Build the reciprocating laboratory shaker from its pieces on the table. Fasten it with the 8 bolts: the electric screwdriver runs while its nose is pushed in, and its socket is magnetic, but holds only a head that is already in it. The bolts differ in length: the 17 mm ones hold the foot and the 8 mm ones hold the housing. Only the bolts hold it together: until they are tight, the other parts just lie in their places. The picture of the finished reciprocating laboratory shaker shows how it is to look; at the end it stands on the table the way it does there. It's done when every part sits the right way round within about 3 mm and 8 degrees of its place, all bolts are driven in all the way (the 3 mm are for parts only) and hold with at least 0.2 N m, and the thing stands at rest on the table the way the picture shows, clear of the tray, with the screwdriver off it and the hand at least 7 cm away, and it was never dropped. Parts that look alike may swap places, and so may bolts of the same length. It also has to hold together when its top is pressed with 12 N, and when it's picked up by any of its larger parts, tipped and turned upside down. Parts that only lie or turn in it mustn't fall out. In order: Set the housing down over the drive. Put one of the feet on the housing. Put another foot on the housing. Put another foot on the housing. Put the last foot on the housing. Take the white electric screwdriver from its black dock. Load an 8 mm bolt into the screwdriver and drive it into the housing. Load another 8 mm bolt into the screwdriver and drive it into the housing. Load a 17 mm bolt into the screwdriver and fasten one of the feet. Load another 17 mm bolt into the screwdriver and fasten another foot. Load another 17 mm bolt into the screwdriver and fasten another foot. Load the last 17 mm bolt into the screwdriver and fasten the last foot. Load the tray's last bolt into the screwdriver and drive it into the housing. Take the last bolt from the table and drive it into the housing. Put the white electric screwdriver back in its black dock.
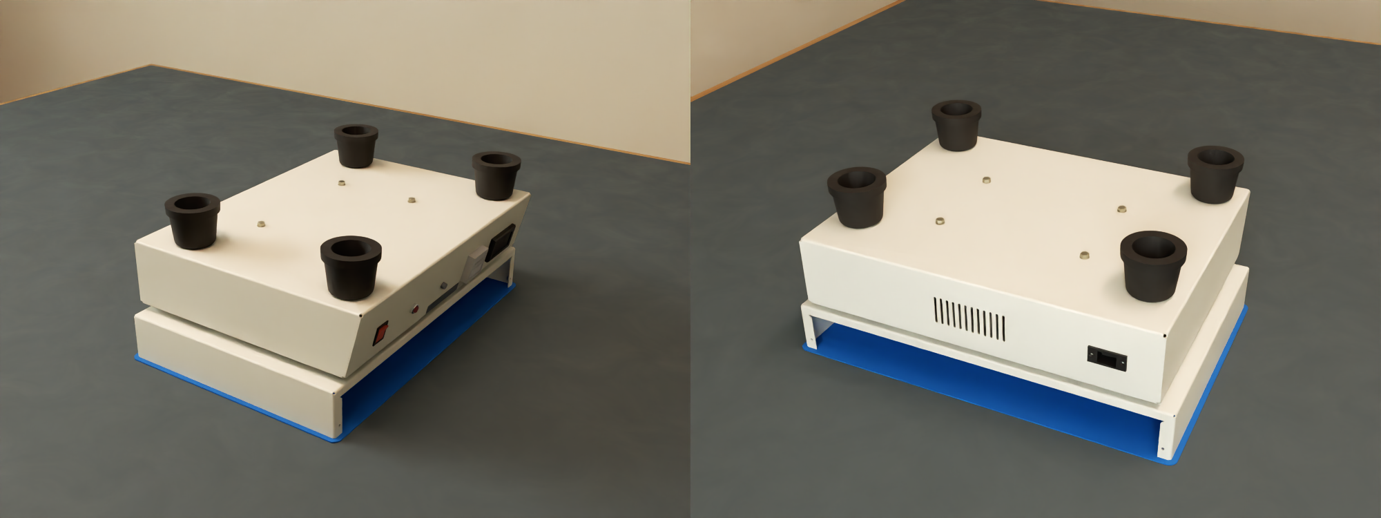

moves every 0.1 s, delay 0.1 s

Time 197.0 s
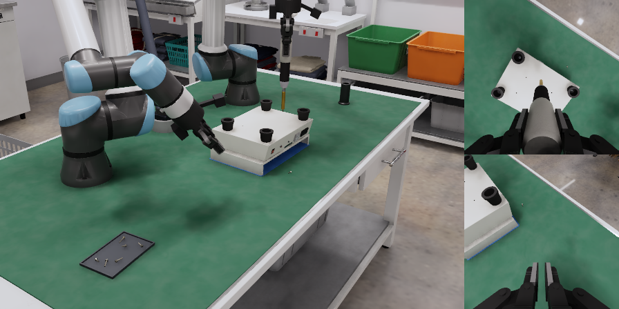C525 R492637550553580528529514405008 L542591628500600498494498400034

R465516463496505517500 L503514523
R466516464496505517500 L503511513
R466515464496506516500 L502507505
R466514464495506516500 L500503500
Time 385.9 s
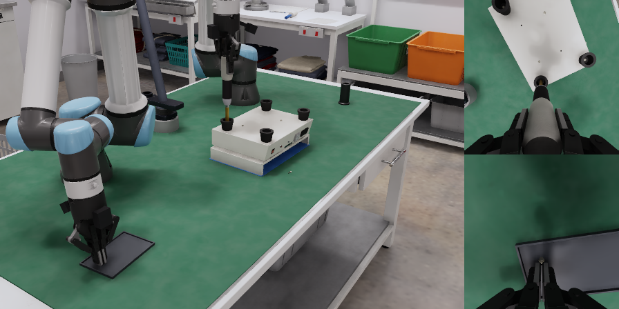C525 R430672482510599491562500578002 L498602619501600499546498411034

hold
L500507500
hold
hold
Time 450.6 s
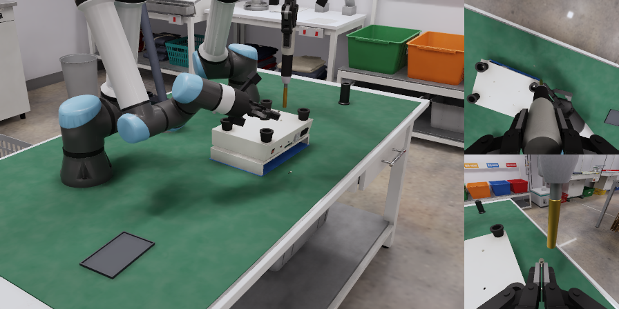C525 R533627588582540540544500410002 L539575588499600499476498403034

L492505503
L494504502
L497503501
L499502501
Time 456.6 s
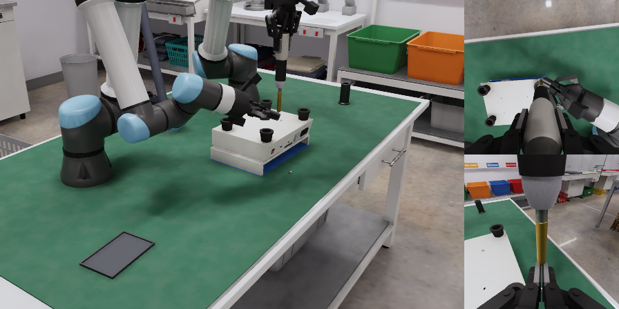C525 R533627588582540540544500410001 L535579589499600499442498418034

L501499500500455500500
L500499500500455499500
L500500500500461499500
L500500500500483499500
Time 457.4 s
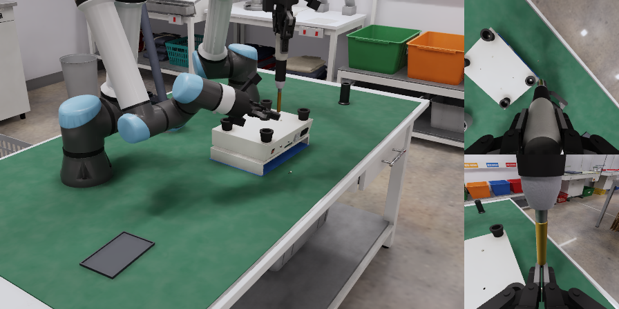C525 R533627588582540540544500410001 L535579589500600498520498402034

hold
hold
hold
hold
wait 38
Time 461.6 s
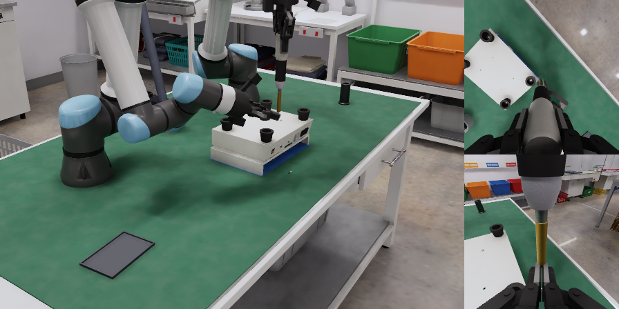C525 R533627588582540540544500410001 L535579589500600498519498402034

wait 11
R500499500500500499514
hold
R499499500500500500500
hold
hold
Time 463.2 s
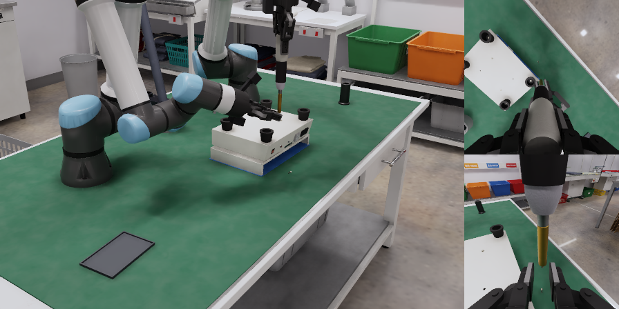C525 R533627588582540540544500410020 L535580589501600498519498402034

hold
R499500499
R494497497
R489495495
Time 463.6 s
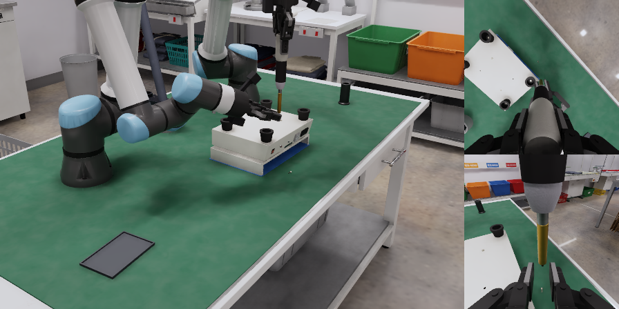C525 R532627588582540540544500410020 L535579589500600498519498402034

R486493493 L500499500
R485493492
R487494493
R491496496
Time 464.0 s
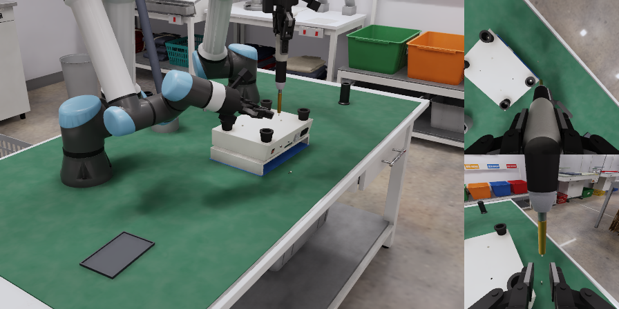C525 R526624584583540540544500410020 L535579589500600498519498402034

hold
hold
hold
hold
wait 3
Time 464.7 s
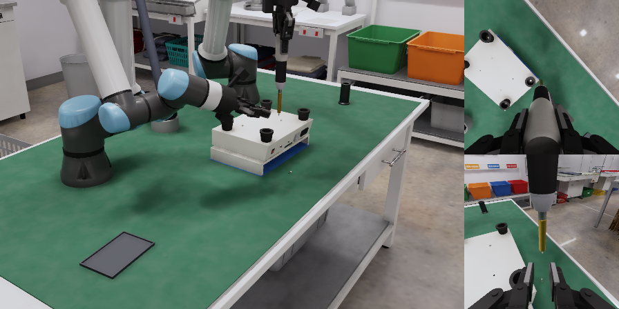C525 R524623584582540540544500410020 L535579589501600498519498402034

hold
hold
hold
hold
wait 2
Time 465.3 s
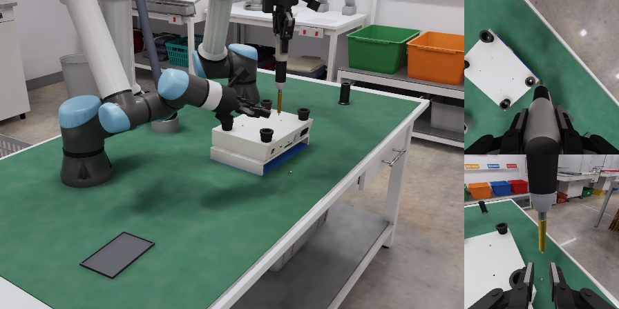C525 R524623584582540540544500410020 L535579589501600498519498402034

hold
hold
hold
hold
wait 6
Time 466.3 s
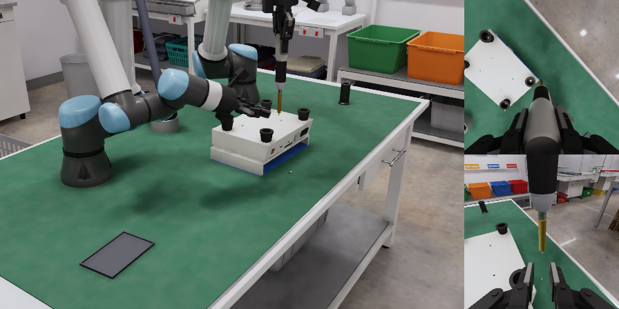C525 R524623584582540540544500410020 L535579589501600498519498402034

hold
hold
hold
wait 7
L500496501
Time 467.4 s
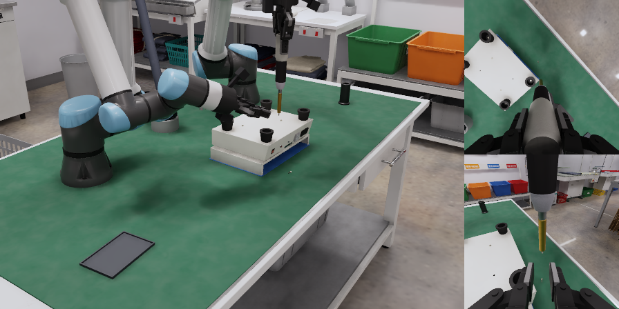C525 R524623584582540540544500410020 L535579589501600498519498402034

L500496504
L500500511
L499505520
L499511531
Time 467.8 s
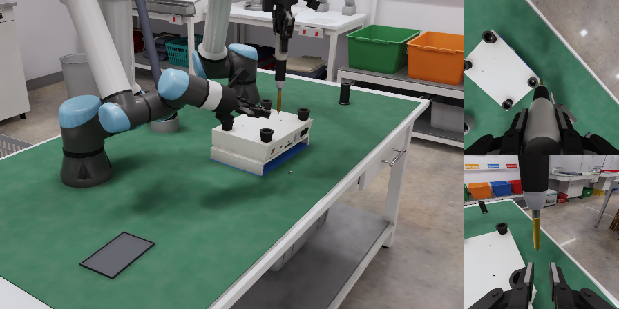C525 R524623584582540540544500410020 L535580593500600498519498402034

L498515540
L497516546
L496514548
R500499500 L495511550
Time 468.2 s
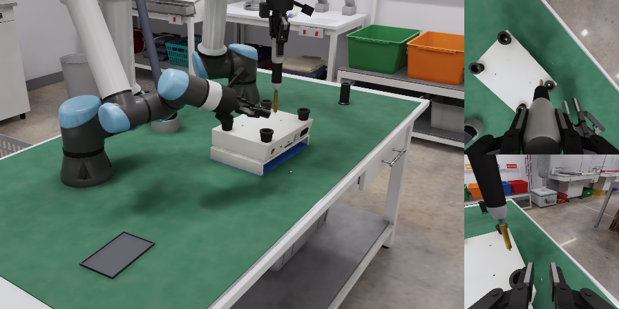C525 R524623584582540540544500410020 L534587611500600498519498402034

L495509550
R500500500 L495508550
L494509549
L494509548
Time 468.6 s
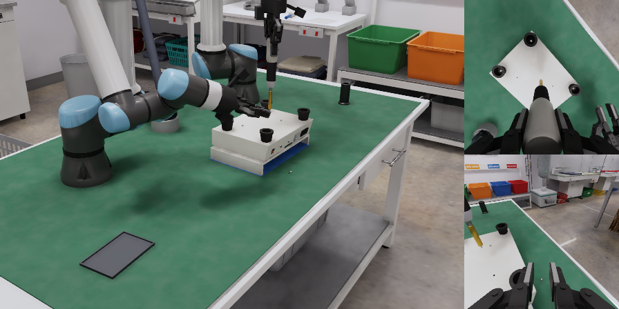C525 R524623584582540540544500410020 L532592633500600497519497402034

L495510542
L495511532
L497511521
L499508509
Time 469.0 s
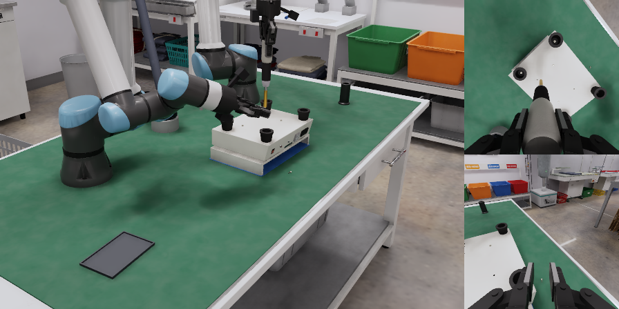C525 R524623584582540540544500410020 L529597649500600498519498402034

L500505503501500500500
L500502500
hold
L500499500
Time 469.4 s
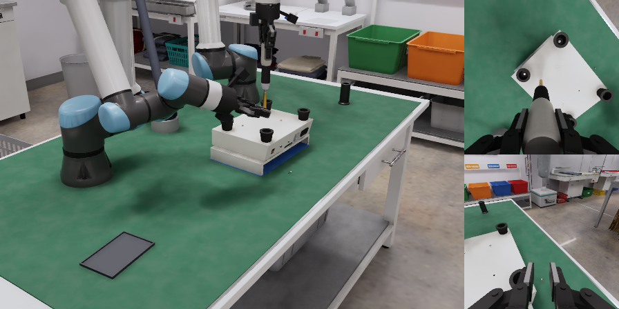C525 R524623584582540540544500410020 L529599651500600499519498402034

hold
hold
hold
hold
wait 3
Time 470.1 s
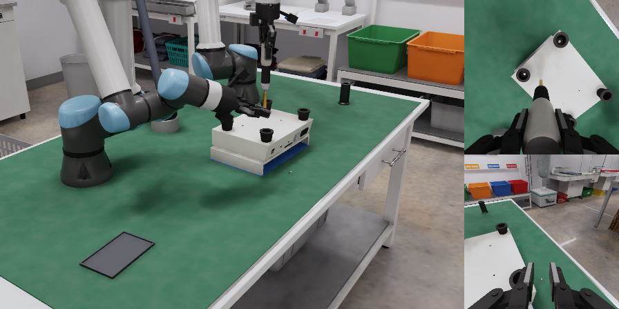C525 R524623584582540540544500410020 L529599651500600499519498402034

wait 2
R501501500500500502492 L499500500
R504504501500500505500 L497503499
R508509503499501511500 L496505499
R513514504499501518500 L496506499
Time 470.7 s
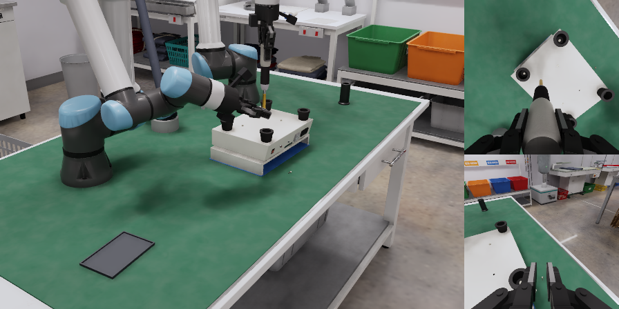C525 R526625584580545540544502410012 L528600650500600499519499402034

R517518504499502525500 L498504499
R519522505497504531500
R520524506496505534500 L500500500
R521524507495505534500
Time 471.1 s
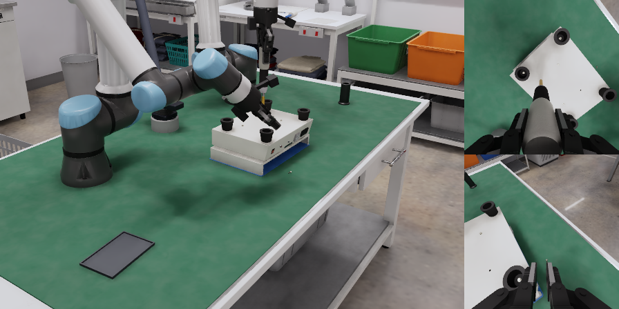C525 R534634586557573536537516409012 L528602650501600499519499402034

R521524507494505534500
R520524507493506534500
R521525506493507534500
R522525506492507533500
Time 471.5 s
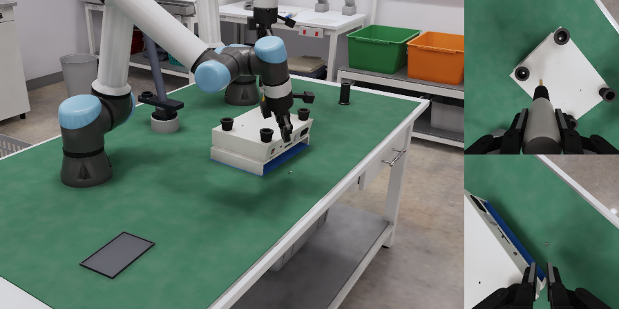C525 R542645589515595526519523405012 L527602650501600499519498402034

R523525506491507533500
R522524507490506532500
R519524507490506530500
R517522506490505527500
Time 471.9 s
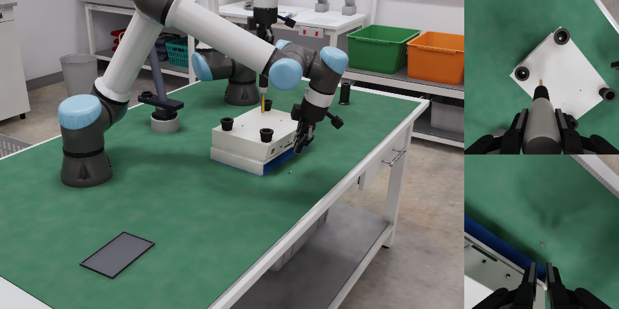C525 R552655592470594513500513401012 L528602650501600499519498402034

R513517504492504522500
R509512503495502515500
R505507502497501509500
R502503501
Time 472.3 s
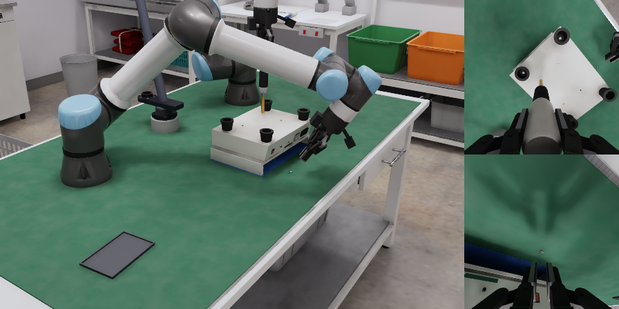C525 R557661594445583505493501400012 L528602650501600499519498402034

hold
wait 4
R500500500
hold
hold
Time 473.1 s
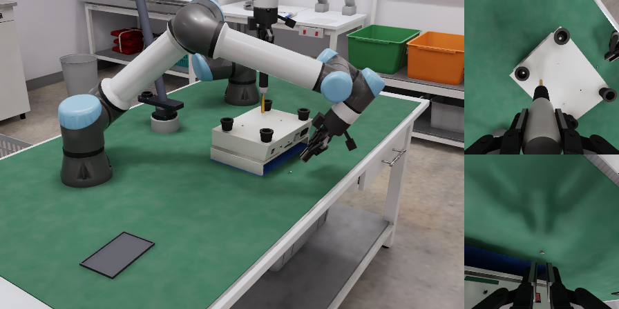C525 R557662594443582504493500400012 L528602650500600499519498402034

L500499501
L500501501
L500503500
L500503500
hold
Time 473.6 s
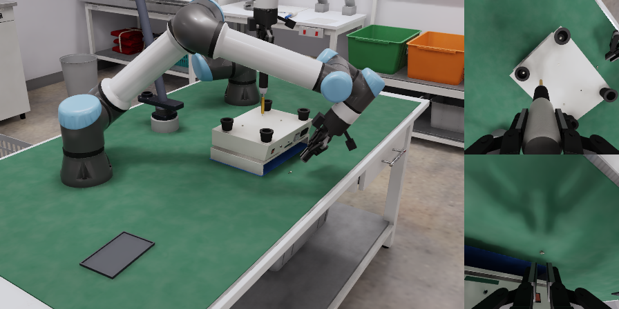C525 R557662594443582504493501400012 L528603650500600499519498402034

hold
hold
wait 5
L500502500
L500505500
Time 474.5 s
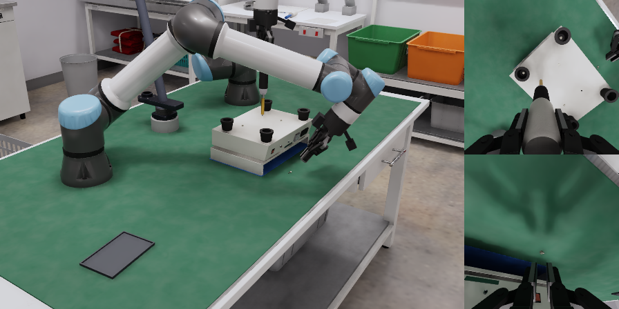C525 R557662594443582504493501400012 L528604650500600498519498402034

L500506499
L500507500
hold
hold
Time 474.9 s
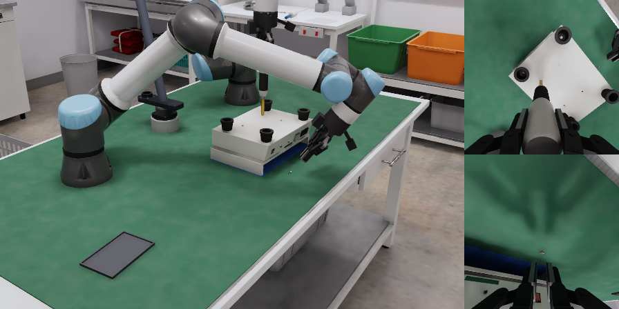C525 R557662594443582504493500400012 L528605650501600499519498402034

hold
L500505500
L500505500501500500500
hold
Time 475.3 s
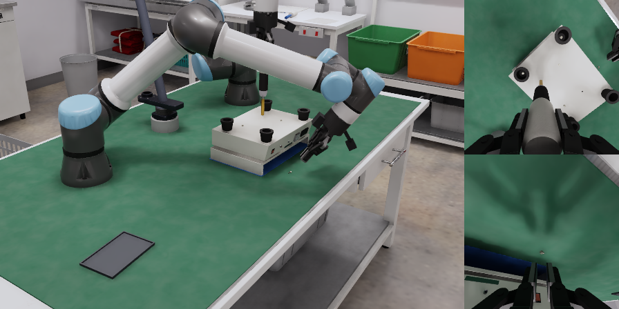C525 R557662594443582504493500400012 L528605650500600499519499402034

L500506501
hold
hold
hold
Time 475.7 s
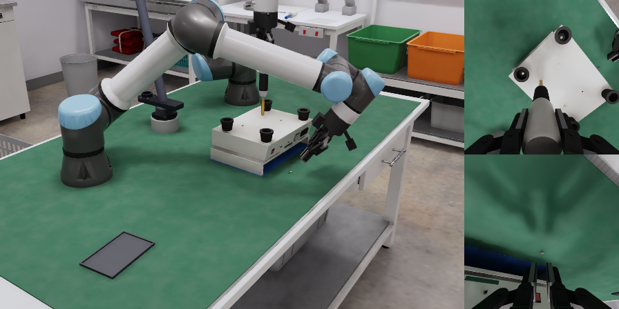C525 R557662594443582504493500400012 L528605650500600499519499402034

hold
hold
hold
L499506501
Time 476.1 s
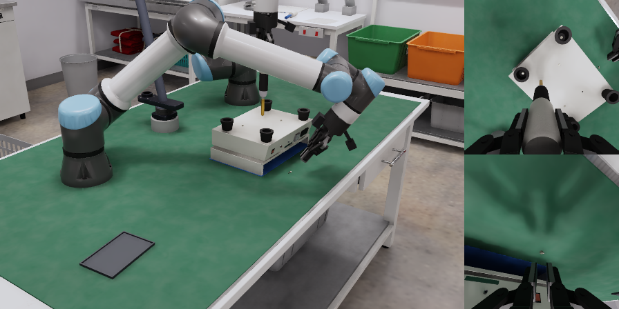C525 R557662594443582504493500400012 L528606650500600499519499402034

L499506501501500501500
hold
hold
hold
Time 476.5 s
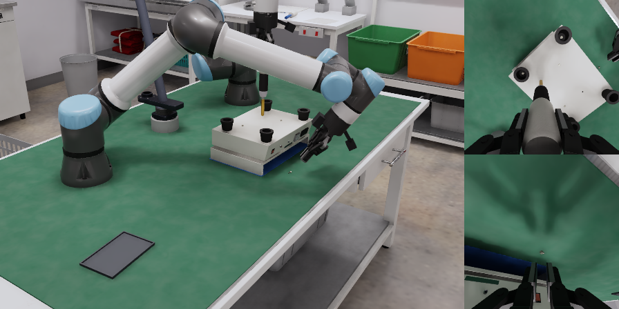C525 R557662594443582504493500400012 L528606650500600499520499402034

hold
L499506501
L499506501501500500500
hold
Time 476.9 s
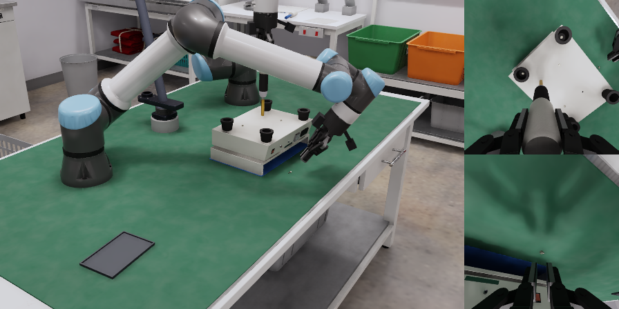C525 R557662594443582504493500400012 L527606650501600499520499402034

L500506501
hold
L500506501
hold
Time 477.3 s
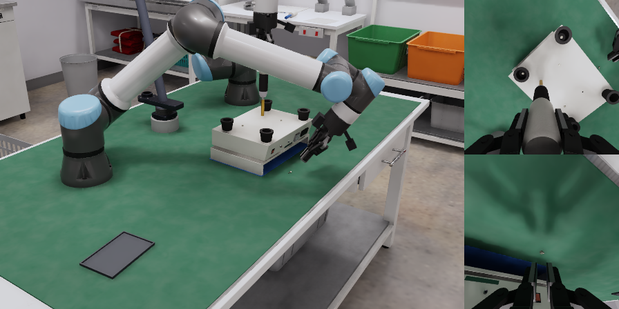C525 R557662594443582504493500400012 L527606650501600499520499402034

hold
L500506501
hold
hold
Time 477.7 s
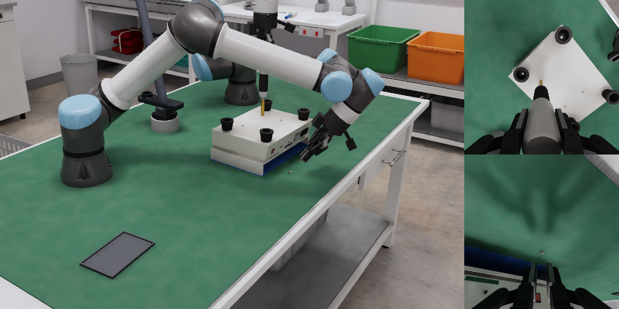C525 R557662594443582504493500400012 L528606650500600499520499402034

L499506501
hold
hold
L500507501
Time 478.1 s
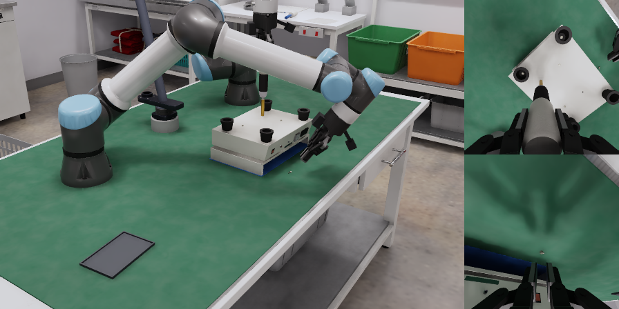C525 R557662594443582504493500400012 L527606650501600499520499402034

hold
L500506501
hold
hold
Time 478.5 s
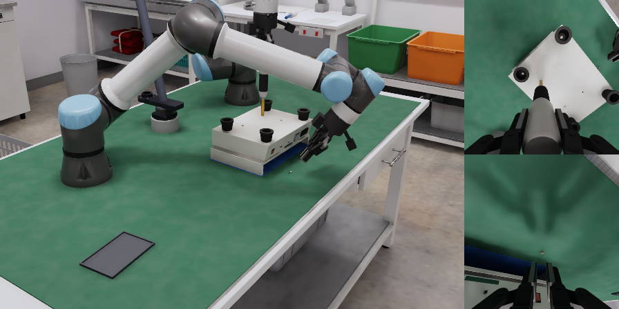C525 R557662594443582504493500400012 L528606650501600499520499402034

hold
hold
hold
hold
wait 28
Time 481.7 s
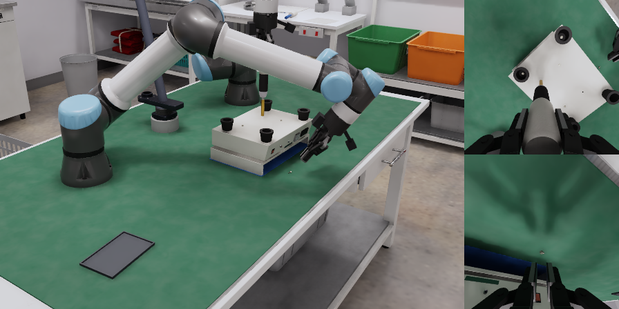C525 R557662594443582504493500400012 L528606650501600499520499402034

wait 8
R498502500 L499505501
R495505500 L500503501
R491509500 L500499501
R487513500500499500500 L500494501
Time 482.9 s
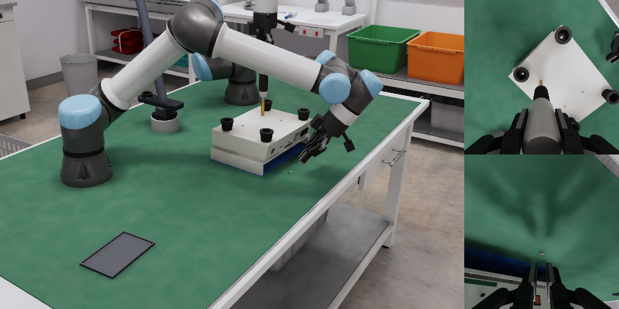C525 R556663594443582504493501400012 L528606650500600499520499402034

R485514501 L500488501
R485512501 L500480501
R487510501 L500476500
R490508500 L500478499
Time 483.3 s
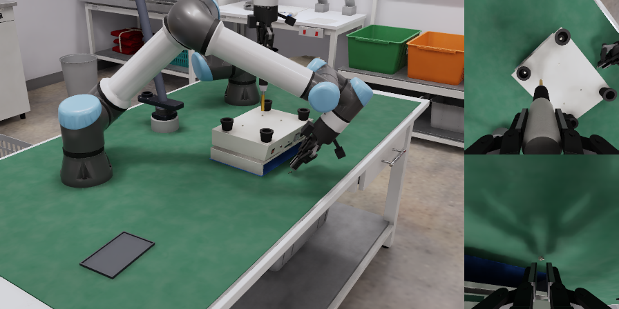C525 R549669594443582504494501400012 L528599651501600499520499402034

R494506500 L500482499
R498505500 L500488499
R500504501 L500493499
R500503501
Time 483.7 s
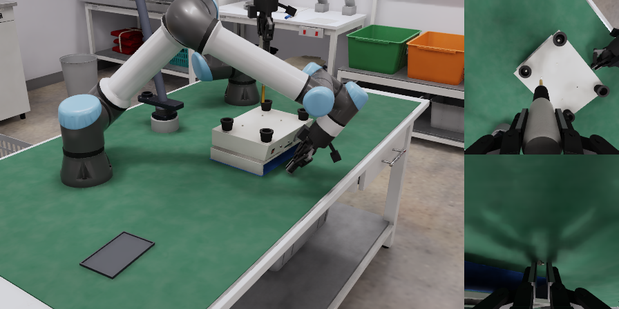C525 R547672594443582504494501400012 L528593650500600500519500402034

hold
hold
L500499500
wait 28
R500502500500500500488
hold
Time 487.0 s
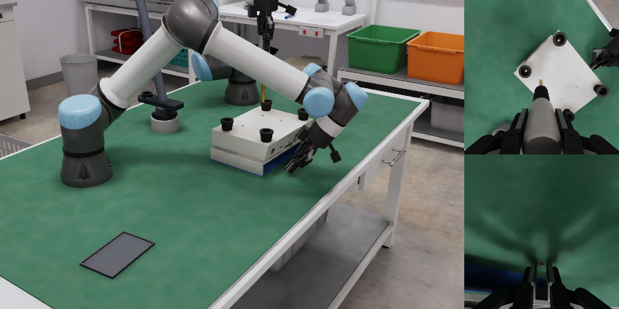C525 R547672594443582504494500400012 L527593650500600500519500402034

hold
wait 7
R500500500
R500498499
R502495495
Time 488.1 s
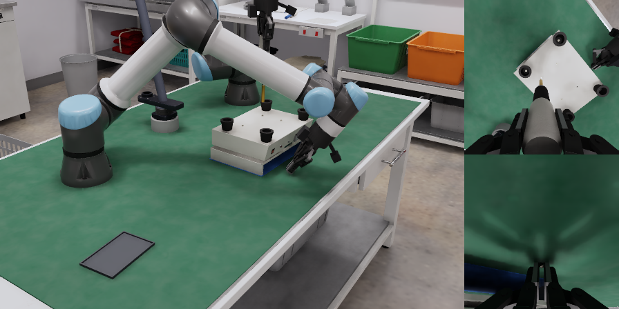C525 R547672594443582504494500400005 L527593650500600500519500402034

R506495488
R508497483
R509499480
R509500478
